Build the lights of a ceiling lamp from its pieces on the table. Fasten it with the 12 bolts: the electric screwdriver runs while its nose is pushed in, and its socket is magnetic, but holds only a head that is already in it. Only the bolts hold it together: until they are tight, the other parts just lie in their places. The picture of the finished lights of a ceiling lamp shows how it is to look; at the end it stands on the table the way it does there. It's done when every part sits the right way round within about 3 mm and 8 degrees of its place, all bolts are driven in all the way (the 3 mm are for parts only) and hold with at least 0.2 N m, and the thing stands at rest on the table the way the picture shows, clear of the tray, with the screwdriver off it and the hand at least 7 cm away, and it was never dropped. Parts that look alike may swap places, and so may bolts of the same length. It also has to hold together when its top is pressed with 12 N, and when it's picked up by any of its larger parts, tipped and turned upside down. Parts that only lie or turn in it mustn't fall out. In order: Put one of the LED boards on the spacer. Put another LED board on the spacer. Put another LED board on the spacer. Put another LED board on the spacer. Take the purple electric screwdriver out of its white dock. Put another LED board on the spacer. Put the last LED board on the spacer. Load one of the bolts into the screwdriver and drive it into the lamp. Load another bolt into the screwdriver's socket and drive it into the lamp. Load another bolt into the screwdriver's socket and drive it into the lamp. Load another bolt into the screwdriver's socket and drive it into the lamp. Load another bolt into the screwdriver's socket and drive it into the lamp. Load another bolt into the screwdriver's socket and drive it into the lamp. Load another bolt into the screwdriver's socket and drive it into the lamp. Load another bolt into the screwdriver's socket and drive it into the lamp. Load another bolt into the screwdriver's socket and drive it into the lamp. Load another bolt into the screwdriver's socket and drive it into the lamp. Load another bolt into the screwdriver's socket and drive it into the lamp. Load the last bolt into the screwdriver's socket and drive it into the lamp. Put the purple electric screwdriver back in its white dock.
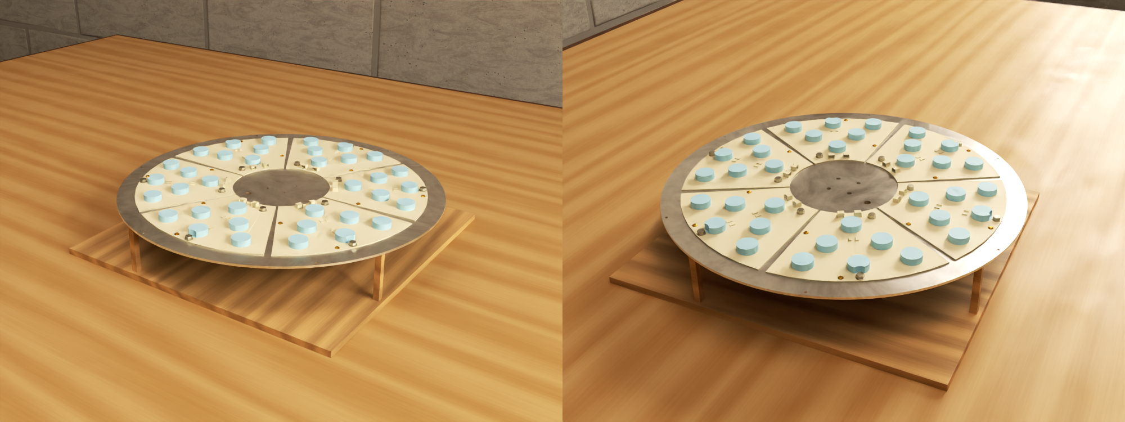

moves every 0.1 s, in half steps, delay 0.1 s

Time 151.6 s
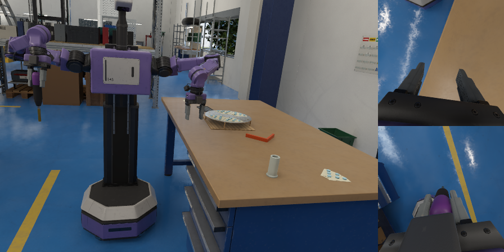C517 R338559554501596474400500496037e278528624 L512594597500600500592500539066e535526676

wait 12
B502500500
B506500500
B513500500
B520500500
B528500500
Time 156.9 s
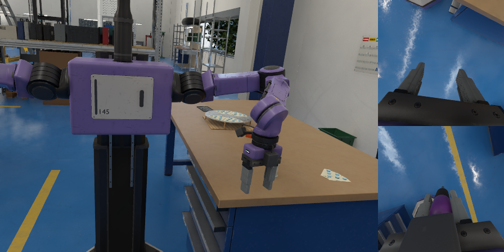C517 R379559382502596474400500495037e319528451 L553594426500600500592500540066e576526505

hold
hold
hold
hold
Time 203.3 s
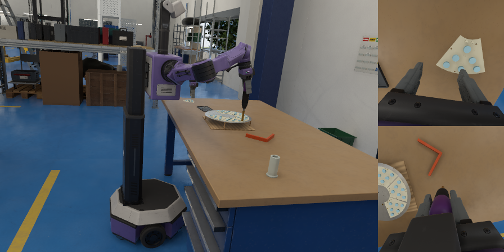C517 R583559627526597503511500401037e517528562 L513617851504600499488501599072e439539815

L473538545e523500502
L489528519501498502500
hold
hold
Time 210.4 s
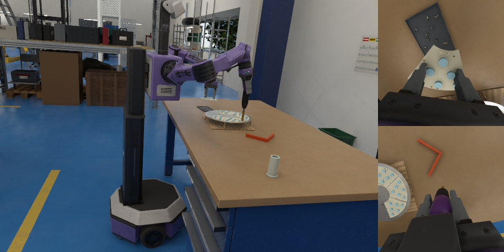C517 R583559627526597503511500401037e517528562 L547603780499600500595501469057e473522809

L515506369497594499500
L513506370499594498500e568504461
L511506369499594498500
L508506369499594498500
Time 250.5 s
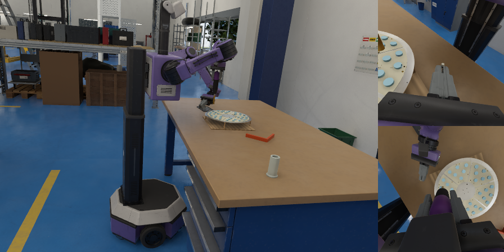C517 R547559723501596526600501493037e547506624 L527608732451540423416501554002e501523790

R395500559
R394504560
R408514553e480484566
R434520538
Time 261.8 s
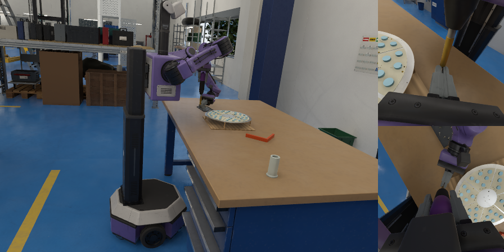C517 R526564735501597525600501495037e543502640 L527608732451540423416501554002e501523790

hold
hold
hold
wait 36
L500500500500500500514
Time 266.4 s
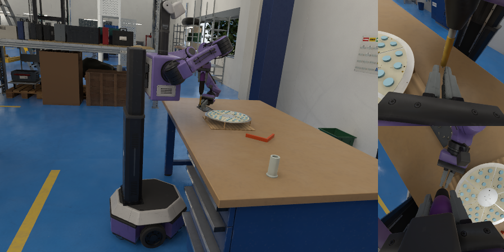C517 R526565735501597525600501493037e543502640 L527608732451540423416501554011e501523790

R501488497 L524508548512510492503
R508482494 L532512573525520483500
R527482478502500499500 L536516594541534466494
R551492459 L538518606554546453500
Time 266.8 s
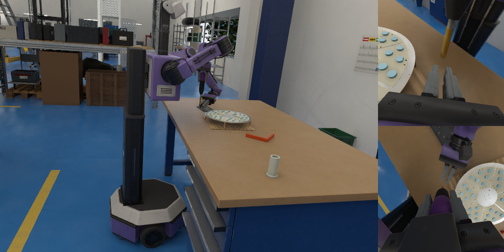C517 R527563735501597525600501493037e543502638 L530610739449547428419501559012e502522788

R578502436e524522428 L541520614560552441500
R597510422 L546520618561556434500e487422469
R607512415 L551520620558558428500
R613514414 L553516619553560422500
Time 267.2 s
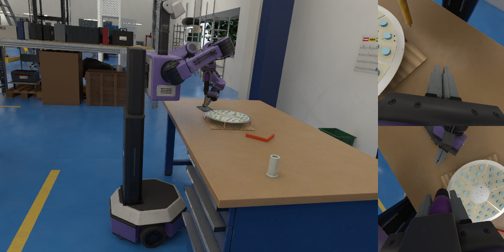C517 R538564726501597526600501493037e547505627 L536613756453578460437502577006e501511783

R610516416e516542411 L555514618546560419500
R599518421502500499500 L556510615540560415500
R574528438 L557506610532560412500e432450530
R549536460 L559506605527560411500
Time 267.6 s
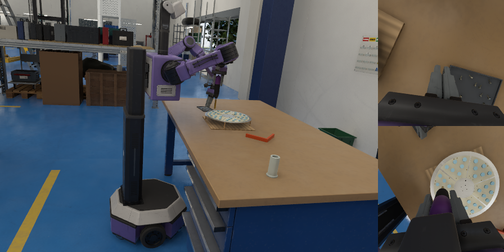C517 R554566714501596526600501494037e549512614 L544616774482598492463502593006e493502784

R523534479 L556512595520558414500
R507524492 L549522580512552422500
R503512496 L535532556507538443500
R501506497 L521538532503524465500
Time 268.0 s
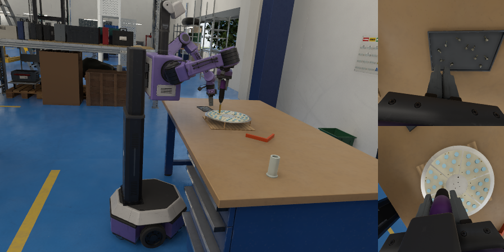C517 R559571710501596527600501494037e550514612 L552619789524597501492501600006e485501791

L509530513
hold
hold
hold
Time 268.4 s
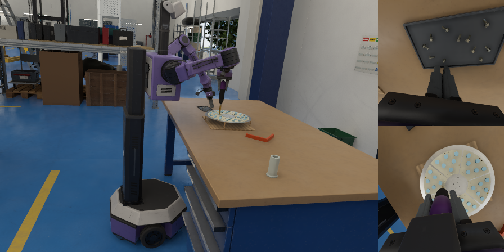C517 R559572710501596527600501494037e550514612 L554623792534594500499501600006e486503792

hold
hold
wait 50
R500500496 L497488499
R501500493 L496476500500504500500
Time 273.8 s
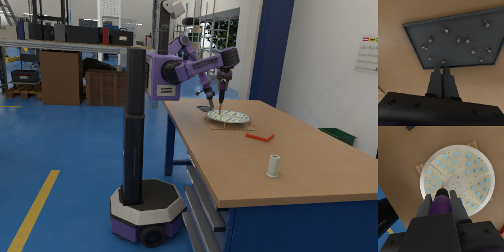C517 R559572710501596527600501494037e550514611 L554623792534594500499501600006e486503792

R500500491 L491466504500524500500e438512547
R500500491 L488464508500548500500
L481474512500572500500
L479482515499588498500
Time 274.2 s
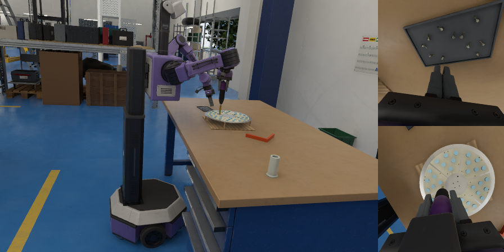C517 R559572709501596528600501494037e550515610 L553618792533594494517500598006e475506801

R500498500496500500500 L473492518499598498500
R501500502 L472496521499602498500
R500502500 L472496521500604500500
L472496521500604500500
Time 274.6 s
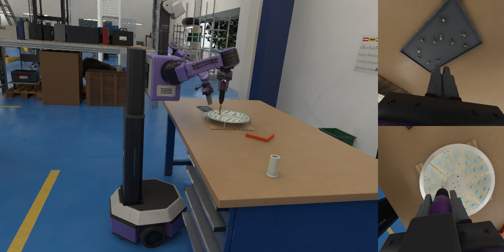C517 R559572709501596527600501494037e550515611 L549617795528594480558500581006e465517809

L471496522500604500500
R499500498 L471496522499604498500
L469498522499604498500
L467498523500604500500
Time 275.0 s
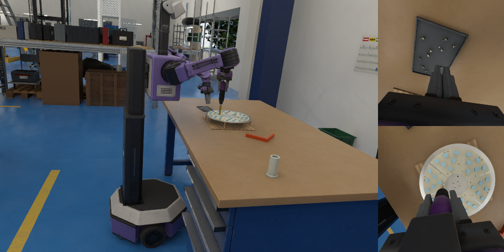C517 R559573709501596527600501494037e550515611 L545617799512594468594500534006e463526812

L468500525500604500500
L468504525500604500500e533518495
L471512526498600501500
L472522525500592500500
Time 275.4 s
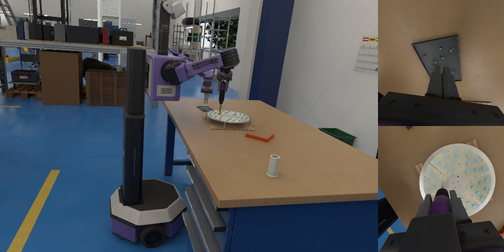C517 R559573710501596527600501494037e550515611 L540617802496594466599500487006e467528812

L479530520500568500500
L486536512500542500500
L494528505
L496518502500508500500
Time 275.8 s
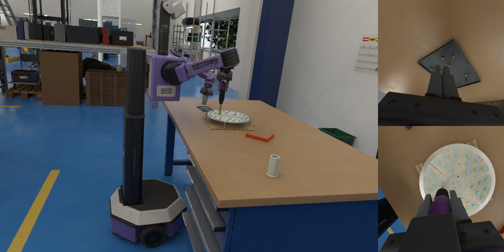C517 R559573710501596527600501494037e550515611 L537622805484594469588500453006e472531811

hold
hold
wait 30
L500502500
L500506500
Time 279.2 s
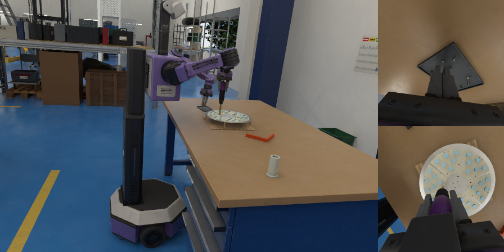C517 R559573710501596527600501494037e550515611 L537623805484594470588500452006e473531811

R497498499 L502512499
R497500499 L501514497
L501514497
R499500498 L499512498
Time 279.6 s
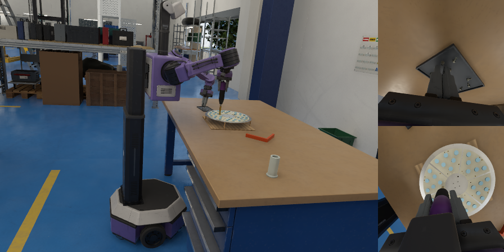C517 R559573710501596526600500493037e550515611 L537625805484594470588500452006e473532811

L500508500
hold
L500502500
hold
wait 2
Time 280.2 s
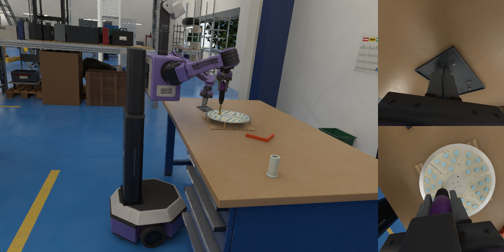C517 R559573710501596527600500494037e550515611 L538626805484594470588500452006e474533810

hold
hold
L500500500500500500494
hold
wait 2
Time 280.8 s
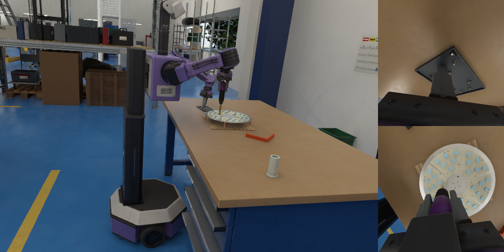C517 R559573710501596527600500494037e550515611 L537626805484594470588500452000e474533810

R500498500
hold
hold
hold
R499498498500500500500
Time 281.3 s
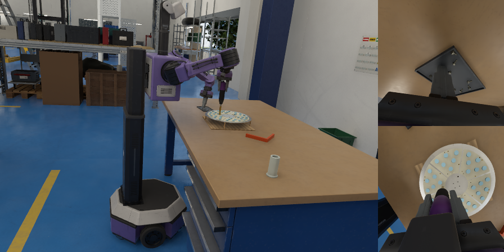C517 R559573710501596526600501494037e550515611 L538626805484594470588500452000e474533810

hold
hold
hold
R501500497 L499500498
hold
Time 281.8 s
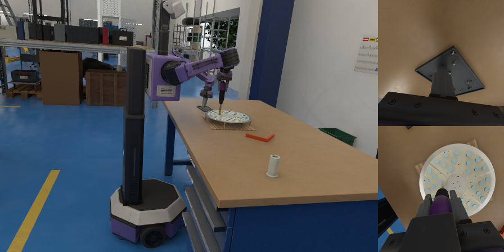C517 R559573710501596527600500494037e550515611 L538626805484594470588500452000e474533810

R500500496
hold
hold
hold
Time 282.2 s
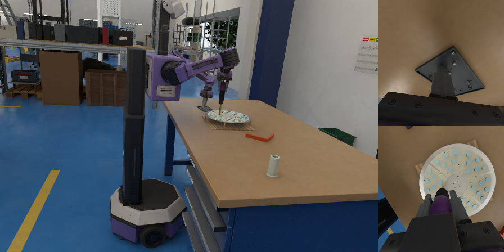C517 R559573709501596527600501494037e550515611 L538626805484594470588500452000e474533810

hold
hold
hold
hold
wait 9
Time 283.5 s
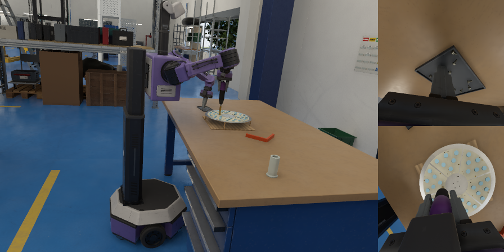C517 R559573709501596527600501494037e550515610 L537626805484594470588500452000e474533810

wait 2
R499504498 L498494501
R499508498 L498482501
R500512500 L498466501502504499500
R500516500 L500450500502512499514
L499452498502534499508
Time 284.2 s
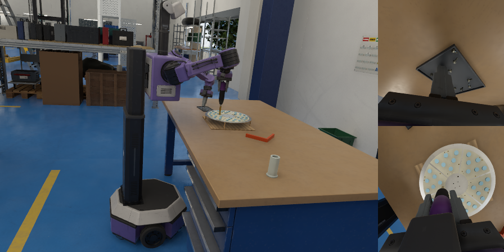C517 R559574709501596527600500494037e550515610 L537624805484594470588500452000e473532811

L499462498504558498500
L498478496504580498500
L498488496504592496500
L499494498504596496500
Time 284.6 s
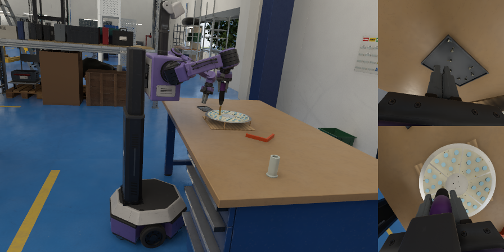C517 R559574709502596527600500494037e550515611 L537618805479595476574499433006e473529810

L501496497504598494500e510502497
L501500497502598495500
L503504496502596495500
L504512498502592495500
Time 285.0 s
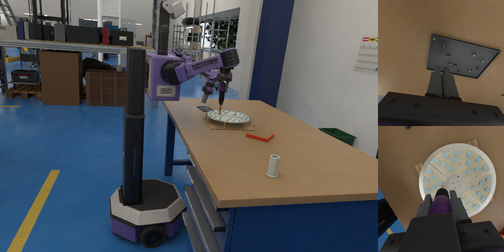C517 R559574709501596527600500494037e550515611 L537617805473596490532499405006e475529809

L504522498502584495500
R500508500 L504530498500564496500
L502534499501542497500
L502528499
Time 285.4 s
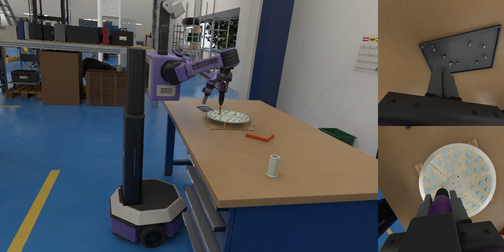C517 R559574709501596527600500494037e550515611 L537620804474597504485500401006e476530809

R502508499
hold
R501508497
hold
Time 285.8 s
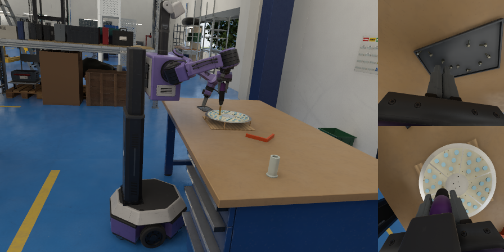C517 R559575709501596527600501494037e550515611 L537623804475597506479500402006e477531809

hold
R501508497
hold
hold
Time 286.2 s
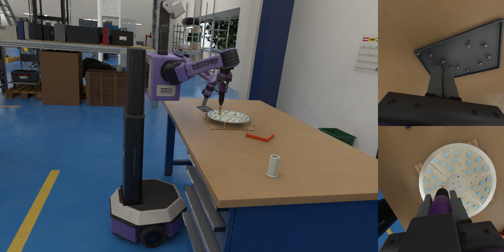C517 R559575709501596527600500494037e550515611 L537623804475597506479501402006e477531809

R502508499
hold
hold
R500510500
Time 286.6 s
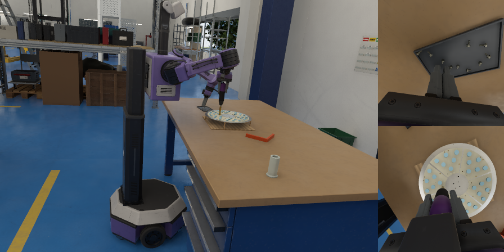C517 R559575709501596527600501494036e550516611 L537623804475597506479501402006e477531809

hold
R500506500
hold
hold
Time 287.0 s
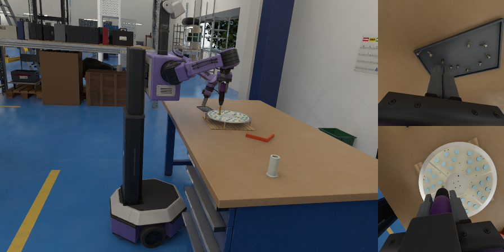C517 R559575709501596526600501494036e550515611 L537623804475597506479501402006e477531809

R503506501
hold
hold
hold
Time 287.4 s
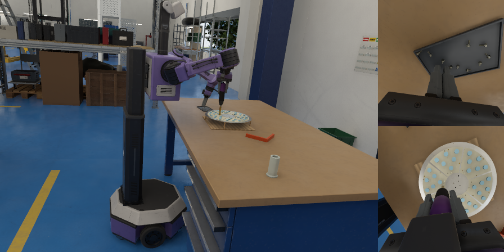C517 R559575709501596526600501494036e550515611 L537623804475597506479501402006e477531809

hold
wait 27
R500486500 L500504500
R498446501e490482498 L502508499
R492414506 L502514499498502501500
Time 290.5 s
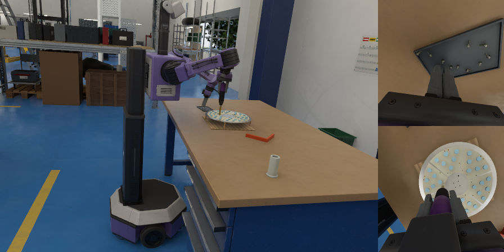C517 R559574709501596526600501494036e550515611 L537623804475597506479501402006e477531809

R482400522 L502516499
R467414541 L500516500
R453440562e491462558 L498514501
R450466570
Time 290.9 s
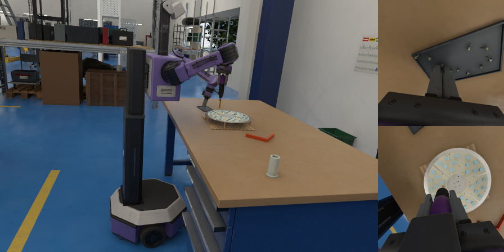C517 R556562712501597526600501494036e548510613 L538626804475597505478500402006e477533809

R456482560 L500506500
R470488542
R482492522
hold
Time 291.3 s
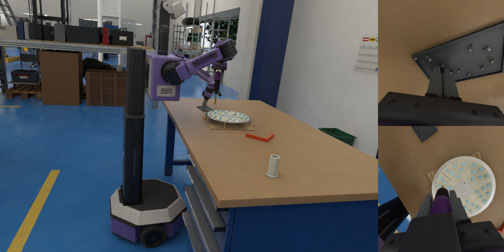C517 R550559721501597526600500494036e547506623 L538626804475597505478500402006e478533809

hold
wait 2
R500498500
hold
L500502500500500500494
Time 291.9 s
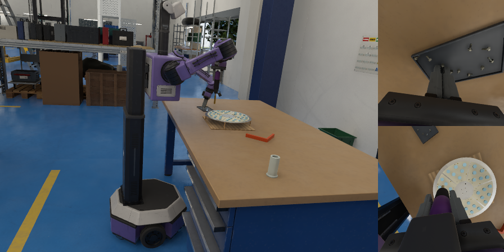C517 R549558722501596526600501494036e547505623 L538626804475597506478500402006e478533809

hold
hold
hold
hold
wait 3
